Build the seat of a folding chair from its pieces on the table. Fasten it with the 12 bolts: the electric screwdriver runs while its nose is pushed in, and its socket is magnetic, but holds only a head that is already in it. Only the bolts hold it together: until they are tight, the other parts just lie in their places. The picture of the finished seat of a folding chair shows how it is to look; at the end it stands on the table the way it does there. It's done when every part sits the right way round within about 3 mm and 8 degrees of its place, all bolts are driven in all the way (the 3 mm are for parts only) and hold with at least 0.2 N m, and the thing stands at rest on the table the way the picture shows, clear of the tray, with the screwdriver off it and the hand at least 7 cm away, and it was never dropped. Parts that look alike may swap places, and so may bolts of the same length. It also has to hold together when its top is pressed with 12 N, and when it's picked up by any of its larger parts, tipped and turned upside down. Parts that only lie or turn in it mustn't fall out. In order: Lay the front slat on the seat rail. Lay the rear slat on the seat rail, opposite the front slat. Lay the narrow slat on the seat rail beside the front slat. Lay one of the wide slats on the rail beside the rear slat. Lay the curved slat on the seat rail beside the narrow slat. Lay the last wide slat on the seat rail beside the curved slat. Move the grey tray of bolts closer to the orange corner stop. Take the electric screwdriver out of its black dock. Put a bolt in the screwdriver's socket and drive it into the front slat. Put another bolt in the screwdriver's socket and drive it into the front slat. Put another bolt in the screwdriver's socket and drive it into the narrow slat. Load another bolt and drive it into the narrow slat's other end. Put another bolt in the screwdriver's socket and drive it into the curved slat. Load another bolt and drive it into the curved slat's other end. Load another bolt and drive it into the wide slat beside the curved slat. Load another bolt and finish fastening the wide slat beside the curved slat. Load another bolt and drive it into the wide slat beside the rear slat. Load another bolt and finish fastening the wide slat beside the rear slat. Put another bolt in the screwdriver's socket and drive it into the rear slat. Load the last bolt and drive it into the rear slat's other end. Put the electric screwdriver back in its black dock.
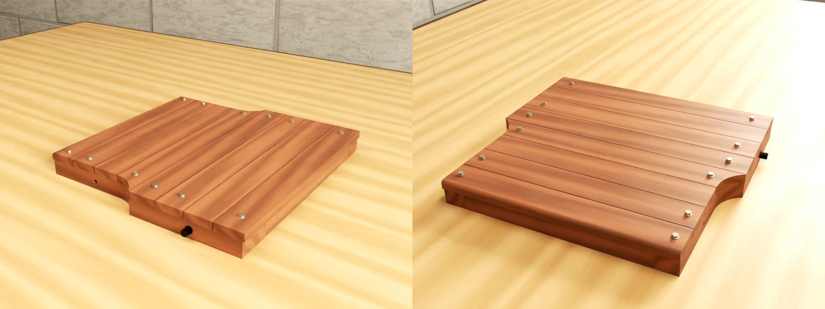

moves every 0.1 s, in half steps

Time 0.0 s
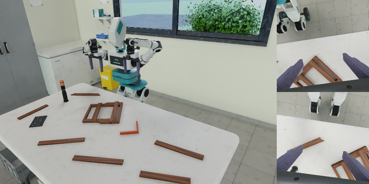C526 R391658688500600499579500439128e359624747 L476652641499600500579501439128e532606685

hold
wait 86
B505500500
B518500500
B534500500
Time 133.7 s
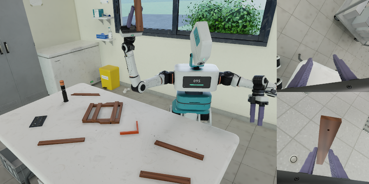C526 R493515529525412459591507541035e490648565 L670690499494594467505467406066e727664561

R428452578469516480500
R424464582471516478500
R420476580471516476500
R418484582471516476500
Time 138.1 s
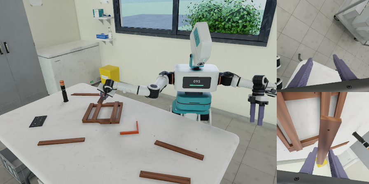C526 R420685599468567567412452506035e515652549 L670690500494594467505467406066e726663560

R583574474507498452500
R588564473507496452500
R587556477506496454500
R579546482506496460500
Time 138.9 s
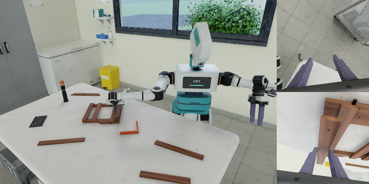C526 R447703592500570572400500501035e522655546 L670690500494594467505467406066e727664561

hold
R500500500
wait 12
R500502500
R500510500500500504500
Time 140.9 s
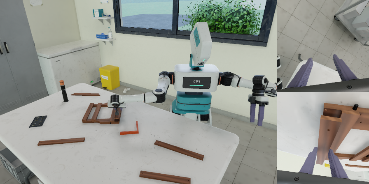C526 R447710592495570571400492501035e525659545 L670690500494594467505467406066e727664561

R500522500500500504500
R498516498
R496510498
R496504500
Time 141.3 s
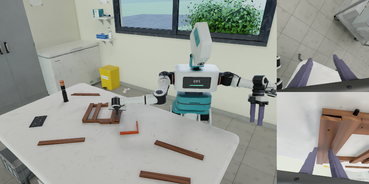C526 R447714591494570571400490501035e526662545 L670690500494594467505467406066e727664561

R496502502500500502500
R496500500500500506500
R496500500500500508500
R498500500500500508500
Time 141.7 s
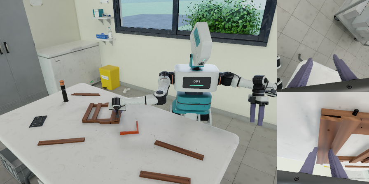C526 R447714591492570571401488501035e527662545 L670690500494594467505467406066e727664561

R498500502500500508500
hold
hold
R496500500
hold
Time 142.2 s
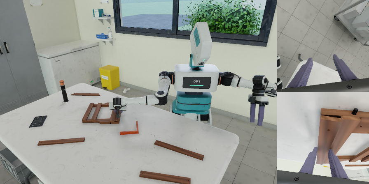C526 R447714591490570571401485501035e528663545 L670690500494594467505467406066e727664561

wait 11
R496500500500500502514
R496500500500500502509
hold
hold
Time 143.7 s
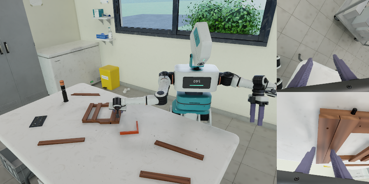C526 R446714591490570571401484501044e528663545 L670690500494594467505467406066e727664561

hold
R502496500
R502490500500500498500
R500476492500500494500
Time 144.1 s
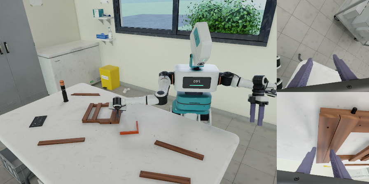C526 R446713591490570571401485501044e528662545 L670690500494594467505467406066e727664561

R501460480501500490522
R500448470501500486500
R498440462501500482500
R498448466501500482500
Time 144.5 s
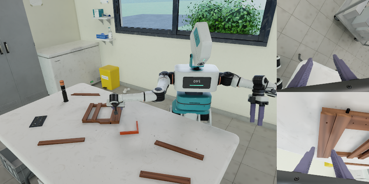C526 R446702585497570571400495501063e523655546 L670690500494594467505467406066e727664561

R497464474501500486500
R499482486
hold
hold
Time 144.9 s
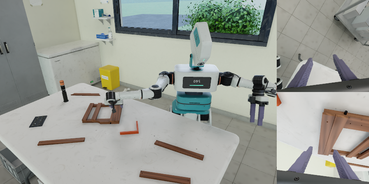C526 R446697582501570572400501501066e519652547 L670690500494594467505467406066e727664561

R500500500
hold
R500500500500500498500
hold
hold
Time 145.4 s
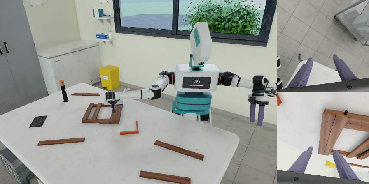C526 R446697582502570572400502501066e518652547 L670690500494594467505467406066e727664561

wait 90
B500500499
R500500504500502500500 L496500498 B500500494
R495500514500504500500 L488500493500502500500 B500500487
R493500528500506500500 L479500489500506500500 B500500479
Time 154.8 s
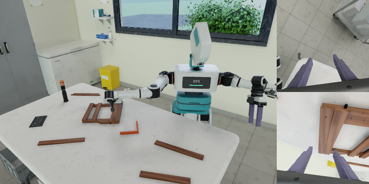C526 R444697588505570572400502505066e516652549 L665690497493594467501467406066e725664557

R492500536498506500500 L471500488500506500500 B500500471
R492500540498506500500 L469500488500506500500 B500500463
R492500540500506500500 L467498488500508500500 B500500456
R494500538502506500500 L469500488500508500500 B500500450
